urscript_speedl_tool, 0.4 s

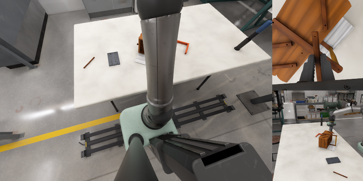R 153 408 590, 0 100 0, 39 0 -92, 11. Base. Camera 626, 0 91 40, 100 0 0

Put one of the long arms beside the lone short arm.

speedl(in_tool([0.182, -0.015, 0.015, 0.00, 0.00, -0.06]), a=5)
rq_move(233)
set_base([0.000, 0.000, 0.000])
